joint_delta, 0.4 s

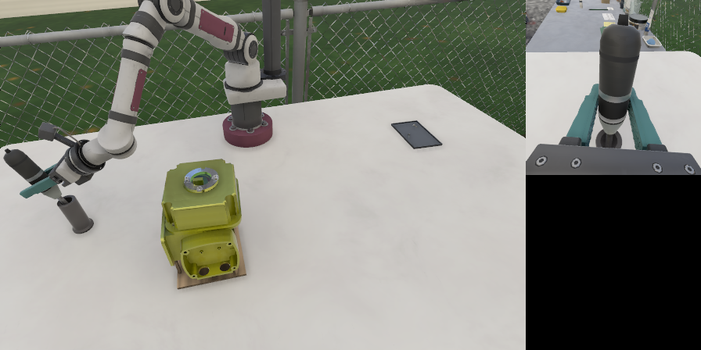R joints 42 52 90 -115 60 -58, 292 -522 142, -17 -89 -42, -98 19 0, 36. Camera 866 -125 561, -74 15 -65, 22 97 -4

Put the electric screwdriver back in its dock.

R489509513453543530490
